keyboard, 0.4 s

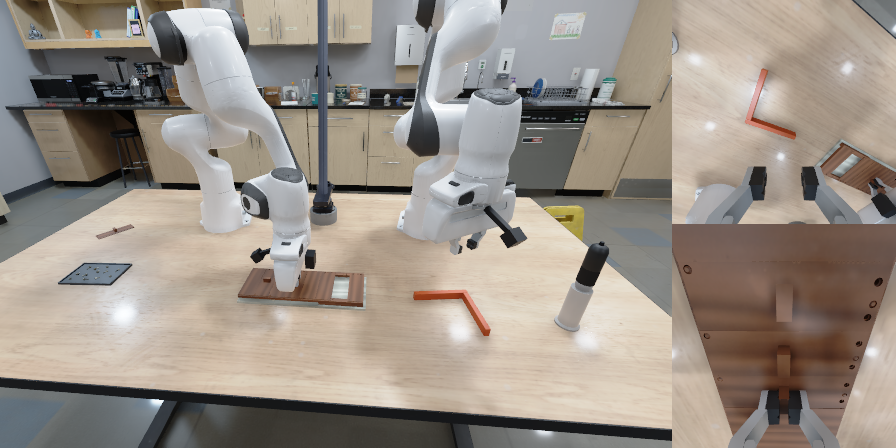R -108 498 653, 0 100 0, 10 1 99, 7. L 254 332 540, 0 100 0, -91 0 -42, 30. Camera 532, -1 46 89, 100 1 0

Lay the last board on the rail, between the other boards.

R> r1 z15
